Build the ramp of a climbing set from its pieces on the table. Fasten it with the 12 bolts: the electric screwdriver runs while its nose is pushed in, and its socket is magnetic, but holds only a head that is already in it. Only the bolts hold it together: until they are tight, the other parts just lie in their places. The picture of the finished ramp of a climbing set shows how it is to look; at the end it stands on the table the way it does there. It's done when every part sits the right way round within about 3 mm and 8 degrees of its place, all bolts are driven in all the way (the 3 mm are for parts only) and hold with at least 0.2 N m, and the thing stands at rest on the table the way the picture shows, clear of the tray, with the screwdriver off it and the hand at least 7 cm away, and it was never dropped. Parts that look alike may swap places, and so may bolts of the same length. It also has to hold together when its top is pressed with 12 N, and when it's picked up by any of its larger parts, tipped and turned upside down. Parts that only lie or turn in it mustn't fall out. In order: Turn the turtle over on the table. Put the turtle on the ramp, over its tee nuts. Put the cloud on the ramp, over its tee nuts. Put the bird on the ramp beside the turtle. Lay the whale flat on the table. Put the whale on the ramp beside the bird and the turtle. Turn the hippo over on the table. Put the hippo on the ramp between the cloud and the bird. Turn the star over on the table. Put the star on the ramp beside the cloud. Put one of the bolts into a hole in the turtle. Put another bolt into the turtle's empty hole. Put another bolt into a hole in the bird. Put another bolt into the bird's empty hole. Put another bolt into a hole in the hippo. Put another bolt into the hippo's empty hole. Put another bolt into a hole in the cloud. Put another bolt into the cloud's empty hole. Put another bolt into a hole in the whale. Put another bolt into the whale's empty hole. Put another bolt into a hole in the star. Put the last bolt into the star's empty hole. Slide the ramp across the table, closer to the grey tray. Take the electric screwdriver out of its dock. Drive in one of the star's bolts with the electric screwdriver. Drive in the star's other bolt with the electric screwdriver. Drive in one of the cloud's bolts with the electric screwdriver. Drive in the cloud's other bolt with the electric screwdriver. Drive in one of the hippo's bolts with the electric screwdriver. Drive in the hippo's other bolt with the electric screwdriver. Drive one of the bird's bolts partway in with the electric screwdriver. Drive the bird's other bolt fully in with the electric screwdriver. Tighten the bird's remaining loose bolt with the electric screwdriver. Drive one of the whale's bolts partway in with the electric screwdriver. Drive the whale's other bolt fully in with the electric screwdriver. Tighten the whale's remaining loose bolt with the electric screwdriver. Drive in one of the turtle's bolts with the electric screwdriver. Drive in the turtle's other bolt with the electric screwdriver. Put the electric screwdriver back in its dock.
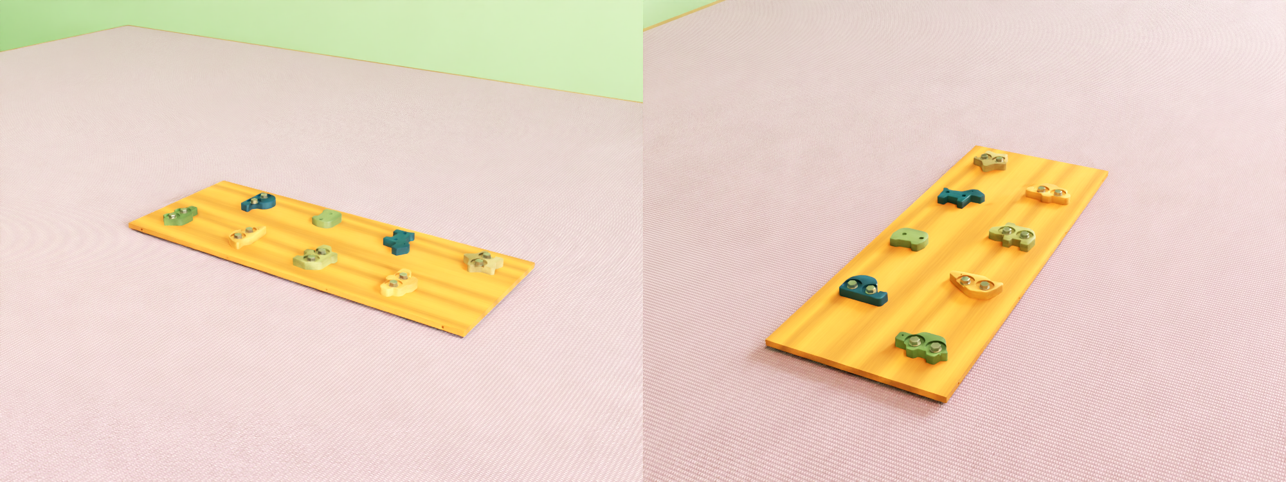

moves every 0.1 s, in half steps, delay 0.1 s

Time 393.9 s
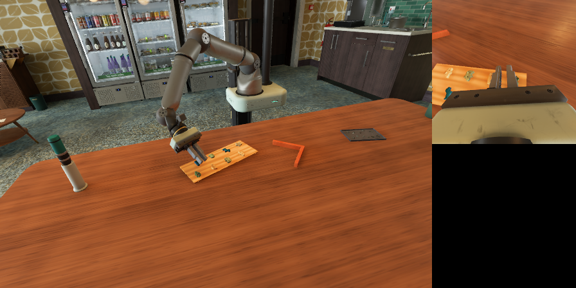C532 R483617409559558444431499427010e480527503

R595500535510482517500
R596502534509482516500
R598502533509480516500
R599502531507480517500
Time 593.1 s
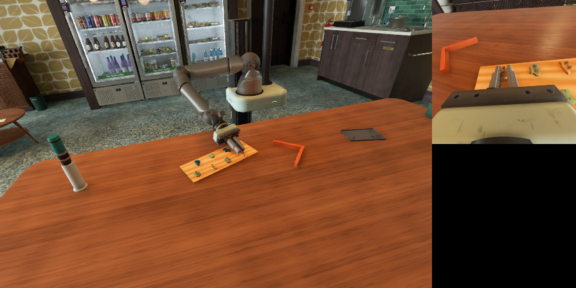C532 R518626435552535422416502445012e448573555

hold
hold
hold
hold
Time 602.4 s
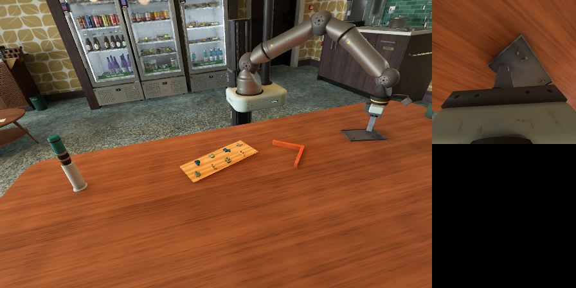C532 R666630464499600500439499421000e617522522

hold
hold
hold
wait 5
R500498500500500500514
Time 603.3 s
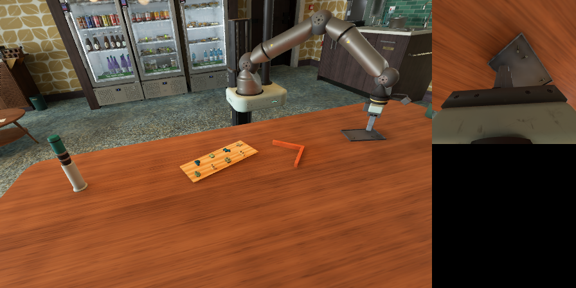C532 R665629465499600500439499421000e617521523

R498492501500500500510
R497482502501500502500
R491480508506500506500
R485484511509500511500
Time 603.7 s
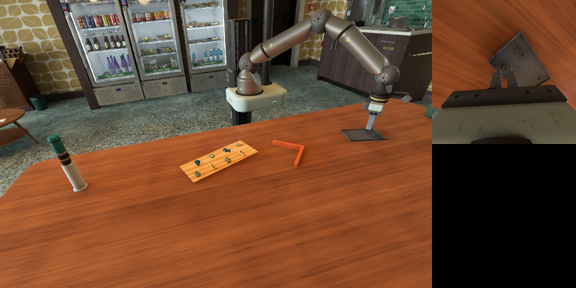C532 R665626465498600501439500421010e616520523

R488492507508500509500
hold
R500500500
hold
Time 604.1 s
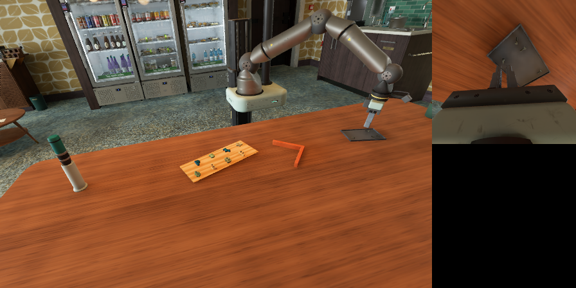C532 R663625467493600505439500421010e616520523

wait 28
R505504497500504500500
R514514492500508500500
R518522487500510500500e519536501
R514522488498508501500
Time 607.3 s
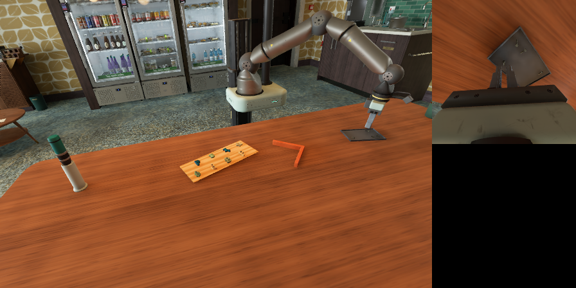C532 R664626466493600505436500423010e617522522

R509518492498506501500
R504514495
R501512497
R500508500
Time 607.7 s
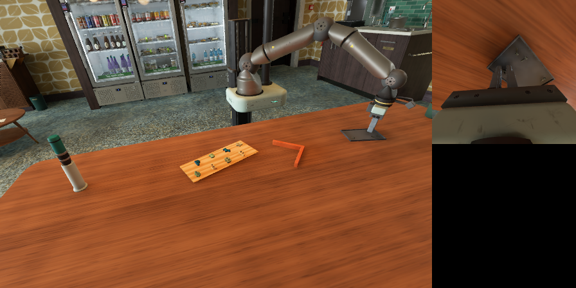C532 R666630464493600505433499426010e620528522

R500504500
R500504500
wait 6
R500504500500500500497
R500504500500500500507
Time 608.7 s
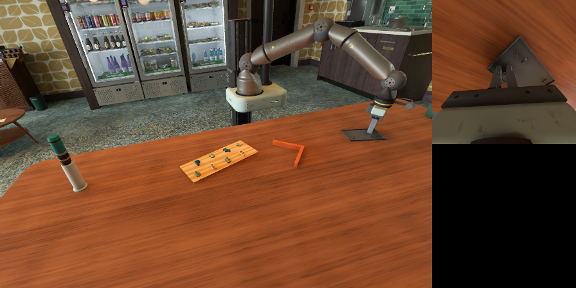C532 R666631464493600505433499426010e620529522

R500504500500500500497
hold
hold
R500504500500500500507
hold
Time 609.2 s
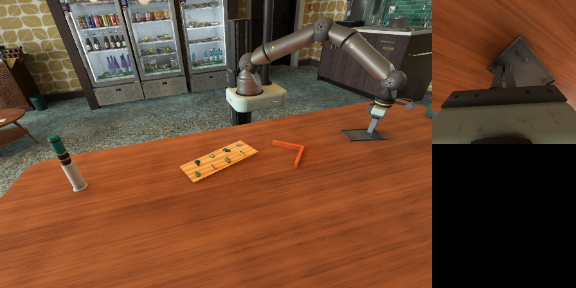C532 R667631464493600505433499426006e620528522

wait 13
R500504500500500500504
R500492500
R497478499
R497458499
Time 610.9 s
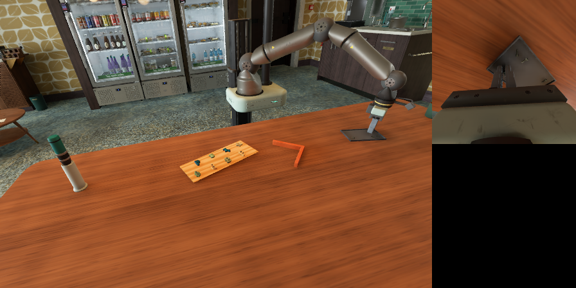C532 R667631464494600505432499426006e620528522

R496444500
R469450495501498495500
R430468487504498486500e457434497
R407484483505500481500
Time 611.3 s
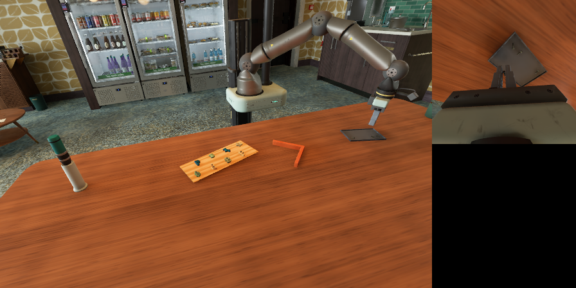C532 R664620463495600505433501426006e616520523

R402492483503500482500
R401496481502500480500
R398498480502500480500
R396498480501502481500
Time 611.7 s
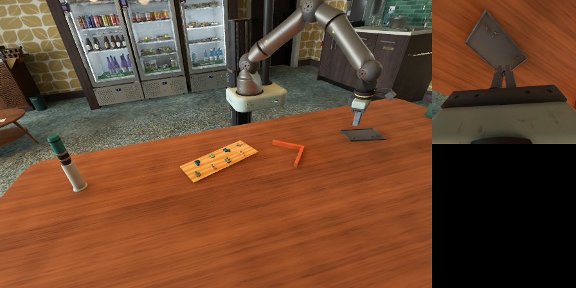C532 R643618459510599508434512426006e602506519

R397498481498504480500
R397498481495504480500
R398498480495504480500
R398498480494506482500
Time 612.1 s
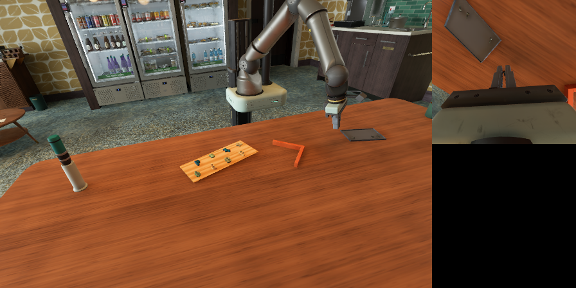C532 R620618455526597505435521427006e585497512

R398498480494506482500
R398496480492506482500
R398498480489508481500
R398498480487510482500
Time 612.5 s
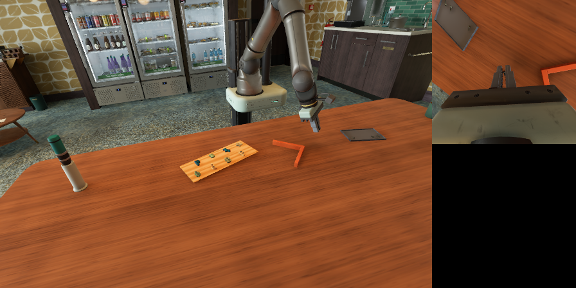C532 R597617450539592499435527429006e566493507

R398498480488510484500
R398498480486510485500
R398500480484510484500
R398500480482510485500
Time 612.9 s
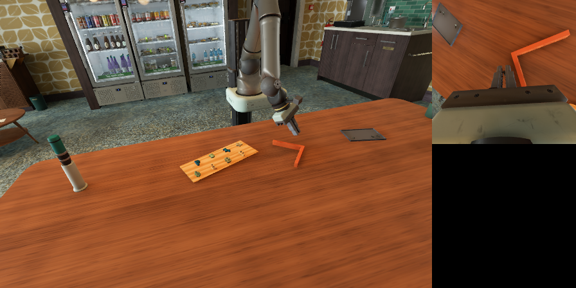C532 R575617446550586487433528431006e549491504

R398498480483510487500
R398498480482512489500
R399498482481512490500
R400498484478512490500
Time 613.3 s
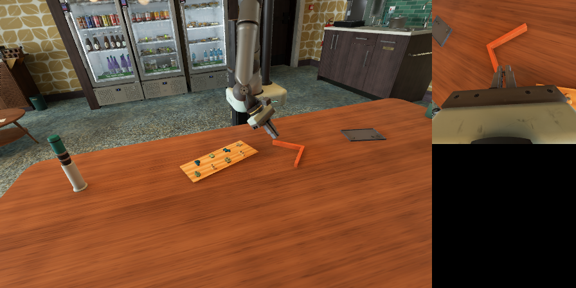C532 R552616441557577471431526433006e533493502

R398498483477512492500
R398498483477512492500
R399498485478512494500
R398498480476512495500
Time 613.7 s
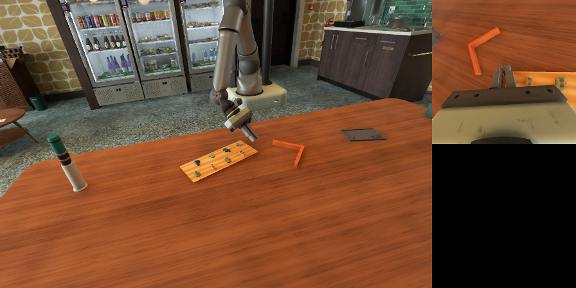C532 R530616438558567454426520435006e519497501

R399496478476512495500
R399496478476512498500e449532495
R397496479475512501500
R402500478477510500500
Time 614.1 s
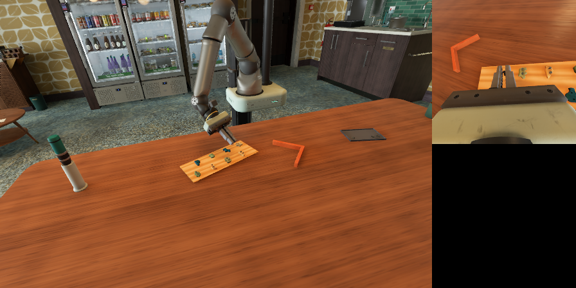C532 R510615434556557440422512439006e507504500

R404504482477510500500
R422512485478508499500
R440522489484504496500
R456528491487502494500
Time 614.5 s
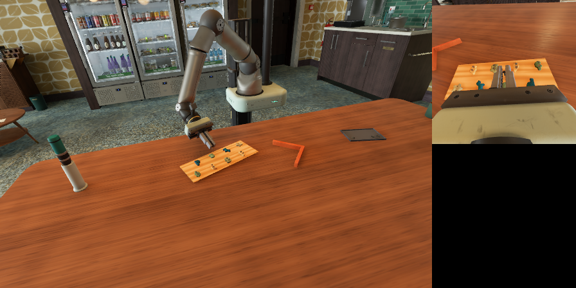C532 R487616429551543426417501444006e494513500

R467528496487502494500
R481518499
R493508500
hold
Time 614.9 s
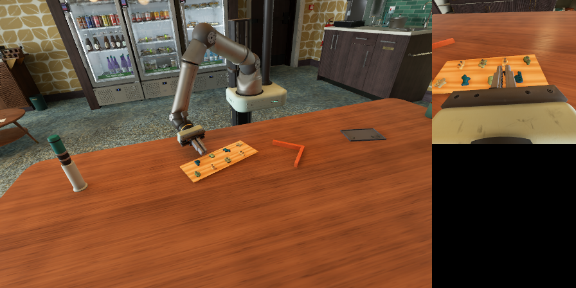C532 R479621428552535422417500445006e486523499

hold
hold
hold
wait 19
R492500491
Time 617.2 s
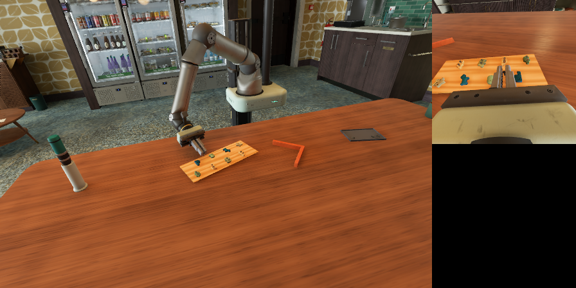C532 R479621428551535422416500445006e486523499

R482502481
R475506473
R474508471
R482512478
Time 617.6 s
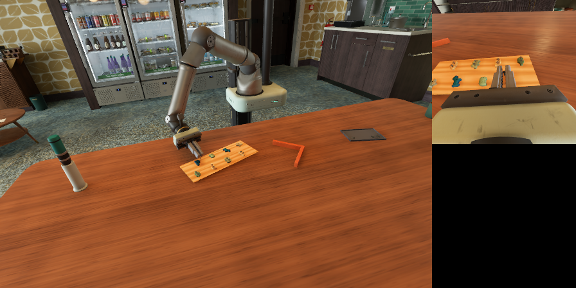C532 R475622423552535422417500445006e485526498

R491514489
R498510497
hold
R500500500
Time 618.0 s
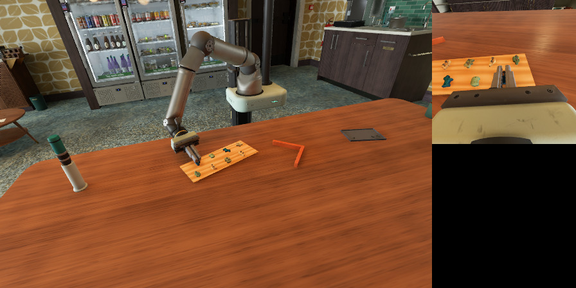C532 R473625421552535422417500445006e484529497

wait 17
R500500500502500503500
R500502500
R500504500
R498506501
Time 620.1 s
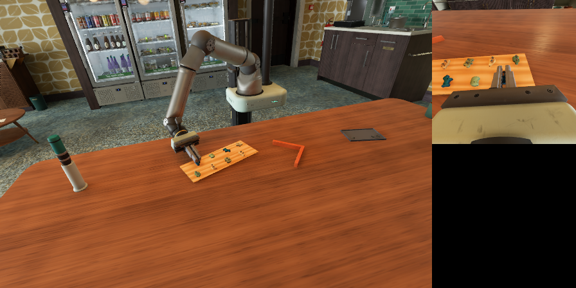C532 R474625421551536422417499445006e485529497

R500506500
R500504500
hold
hold
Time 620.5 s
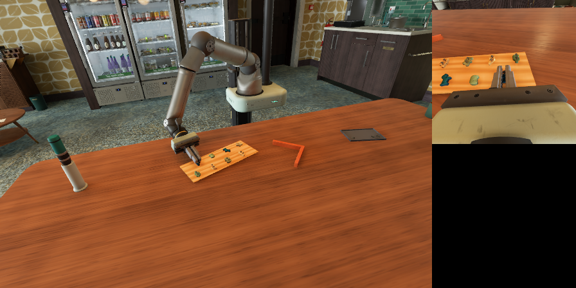C532 R473626421551536422417499445006e484530497

hold
hold
hold
hold
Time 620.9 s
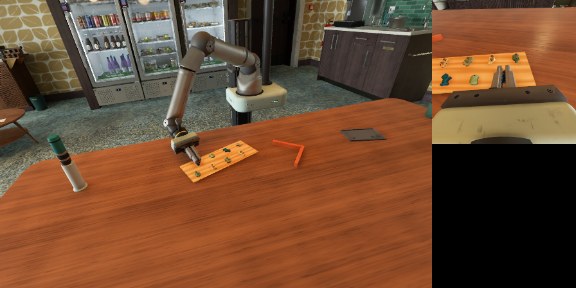C532 R473626421551536422416499445006e484530497

hold
hold
hold
hold
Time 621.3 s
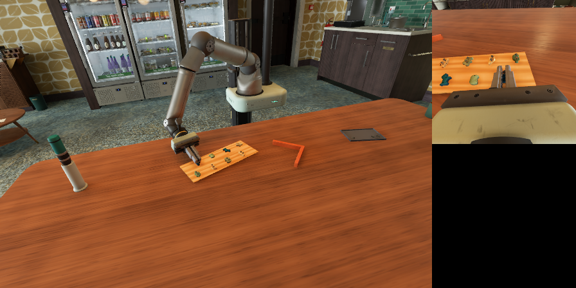C532 R473626421551536422417499445006e484530497

hold
hold
hold
hold
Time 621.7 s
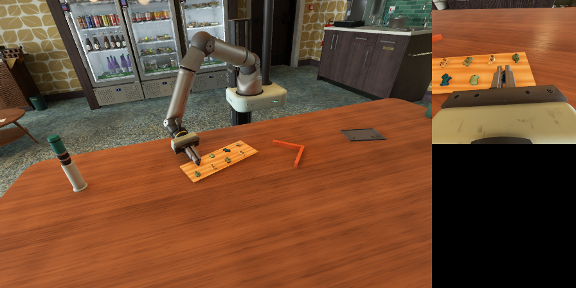C532 R473626421551536422416499445006e484530497

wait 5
R502500499
hold
R502502499
hold
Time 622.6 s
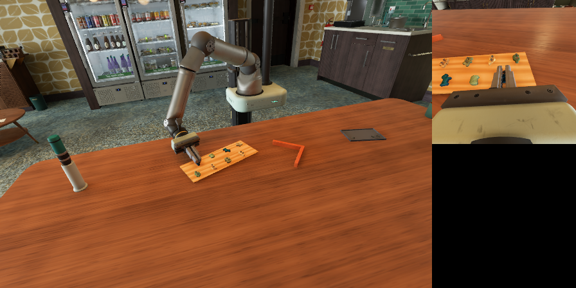C532 R474626421551536422416499445006e484530497

hold
hold
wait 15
R500500500500500500514
R500500500500500500506
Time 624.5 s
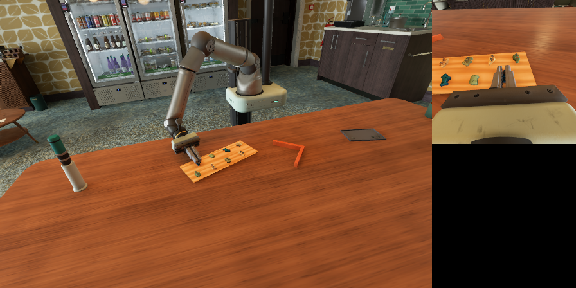C532 R474626421551536422417499445006e484530496

hold
hold
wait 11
R499496503
R497488506503500501500
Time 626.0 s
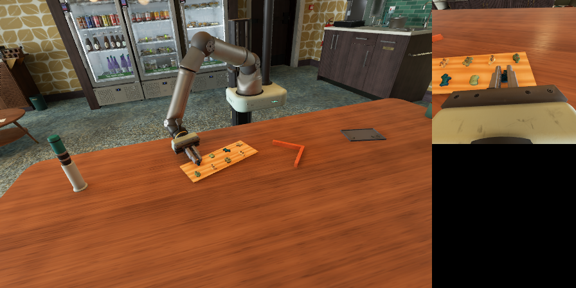C532 R474626421551536422417499445012e484530496

R494476510505500504488
R496460514515498514500
R509456516521492525500
R548466516509476539500
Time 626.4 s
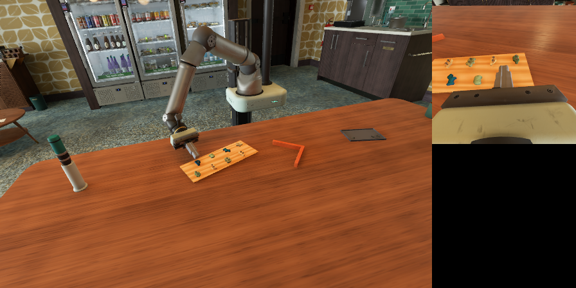C532 R473621423549543424417498445000e488523498

R583486516494458550500
R600494516485448550500
R601496515481444548500e560462495
R599498514480442546500
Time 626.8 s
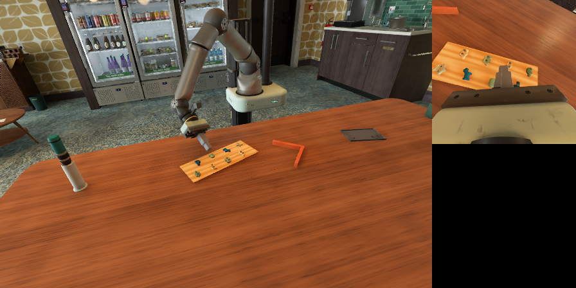C532 R488616427550559437440471425000e501510498

R601500515479440544500
R601502518478438543500
R602504517477436541500
R601504515475434537500
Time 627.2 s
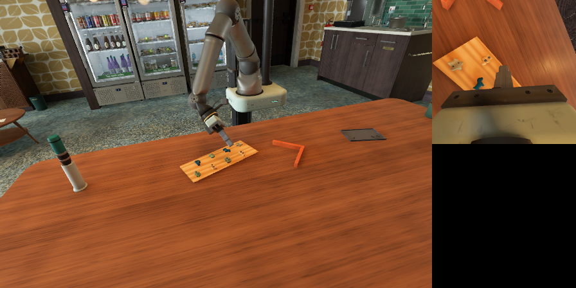C532 R510616431554568450492445417000e513502498

R603502514474434536500
R604504516476432535500
R605504518476430535500
R602504517474428531500
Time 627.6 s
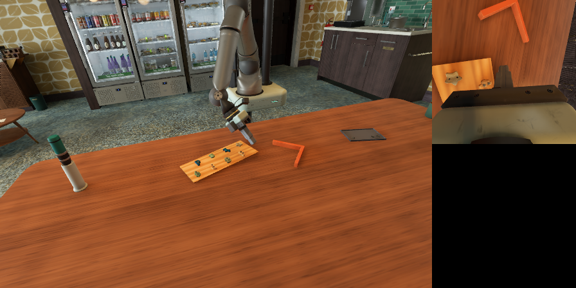C532 R533617434556575465547437439000e524498499

R601500515475426528500
R601500515477426527500
R601498515476426526500
R601500515474424522500e558494504
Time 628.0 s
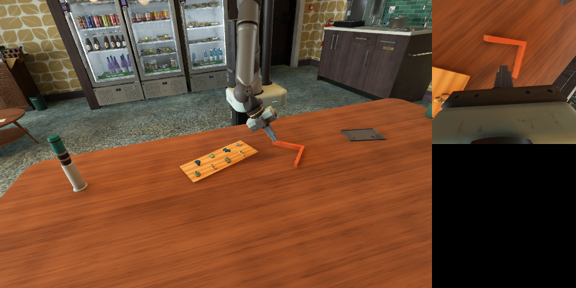C532 R556618437553582480582444489000e535495500

R601500515475422521500
R601500515475422521500
R601498515476422519500
R602500517477422516500
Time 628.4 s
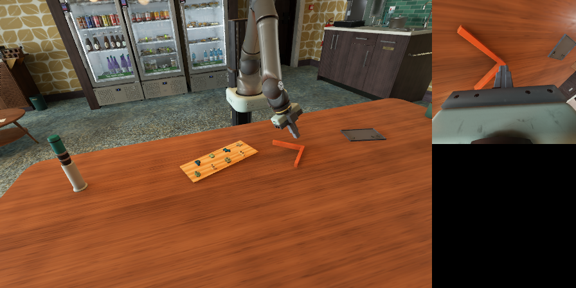C532 R578617441546588493579463549000e548494501

R603502519479420515500
R602502517479420515500
R601504515480422514500
R601506515481422511500
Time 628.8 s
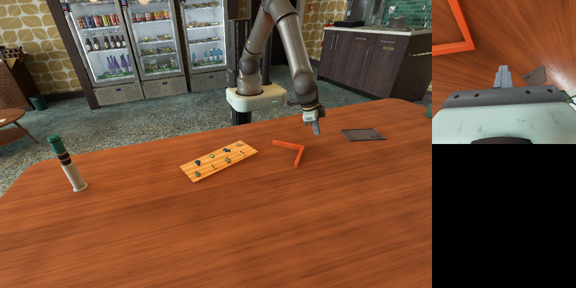C532 R601618445536593503538482591000e560496501

R598506513481420511500e564524500
R599502514483420510500
R603502519484422509500
R601502518487422510500
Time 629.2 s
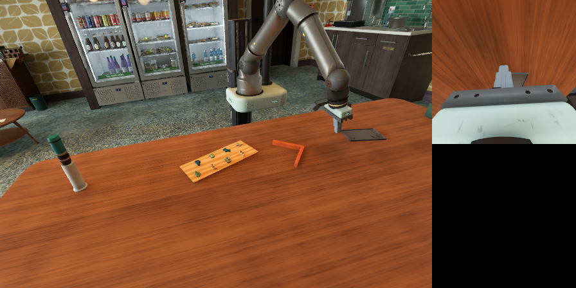C532 R623619448524597509478497598000e574501501

R599500519487422510500
R601498518489422509500
R601500518489424509500
R597510515491430508500e568554505
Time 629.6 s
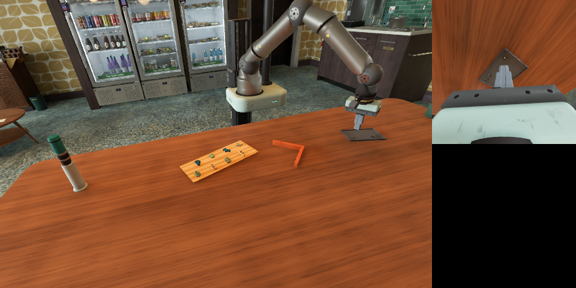C532 R645618452511599510427501568000e587509500

R583518512494440506500
R551530505498464504500
R519536501498486501500
R505522501
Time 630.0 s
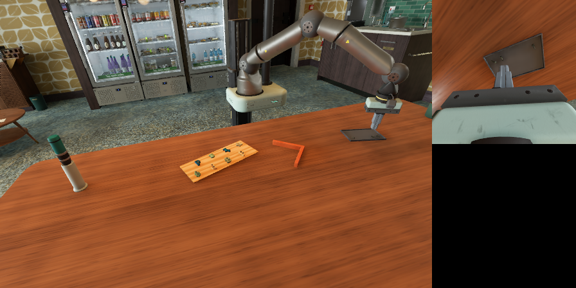C532 R663622455502600509405499531000e599521500

hold
R500500500500500500500
hold
hold
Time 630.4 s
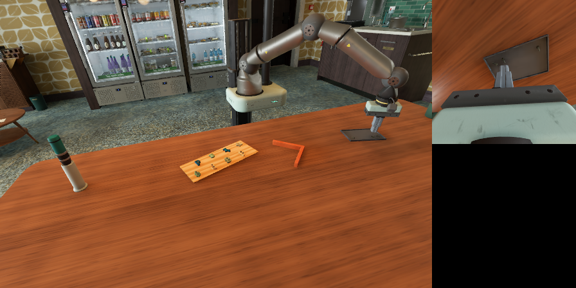C532 R663625455502600508404499529000e600523500

hold
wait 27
R493500500
R479502496497500499500
R464504493496500500500
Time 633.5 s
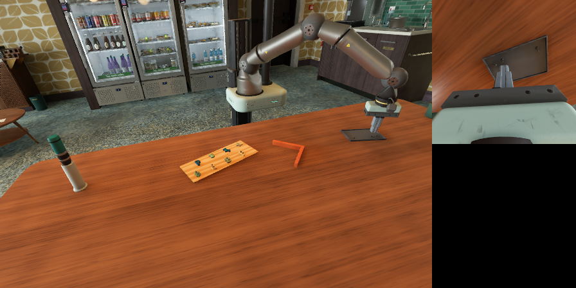C532 R662625455502600508404499529000e600523500

R451506491496500500500
R446506490494500501500
R446506490495500503500
R448504491495500503500
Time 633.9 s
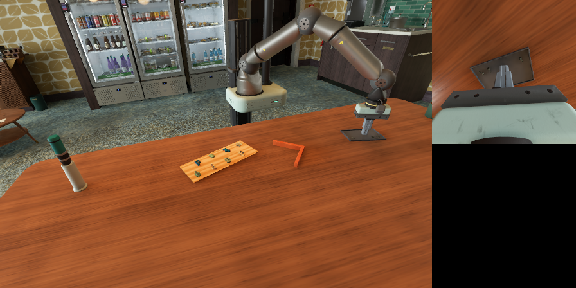C532 R652627453501600504404500529000e595517500

R450504490
R459504494497500502500
R478508494
R492508498
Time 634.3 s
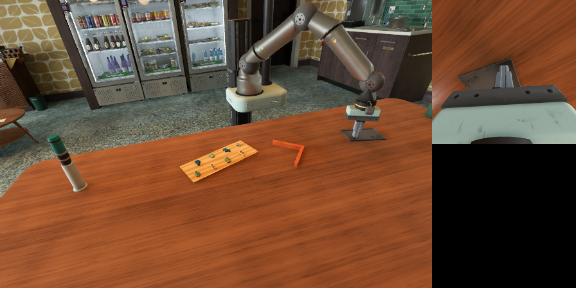C532 R642628451500600501404499529000e591513500

R497508499
R498506501
R502506503
R504504507
